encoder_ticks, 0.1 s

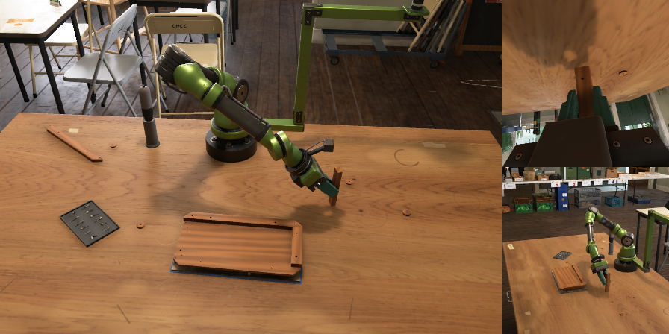R joints 31 53 70 122 -21 30 103, 278 292 79, -18 67 -72, -96 -27 -1, 24. Camera 1165 121 830, -79 -4 -61, -6 100 1
2397,2651,2849,3433,1808,2384,3224,24

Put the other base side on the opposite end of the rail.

2429,2593,2872,3385,1743,2568,3143,0
